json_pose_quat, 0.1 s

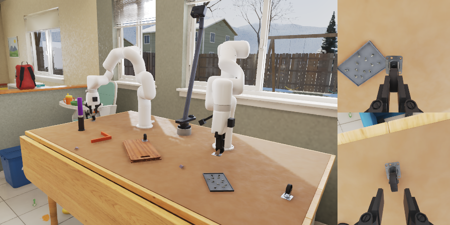R 231 -745 89, 0 0 -100, -98 20 0, 32. L 365 462 142, 0 1 -100, -99 -11 0, 12. Camera 1305 929 500, -76 -62 -21, -64 77 2
{"right": {"position": [0.231, -0.745, 0.089], "rotation": [0.001, -0.631, 0.776, 0.000], "gripper": 0.032}, "left": {"position": [0.365, 0.462, 0.142], "rotation": [0.003, -0.744, 0.668, 0.002], "gripper": 0.012}}

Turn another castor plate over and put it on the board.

{"left": {"position": [0.389, 0.414, 0.143], "rotation": [0.003, -0.715, 0.699, 0.002], "gripper": 0.000}}
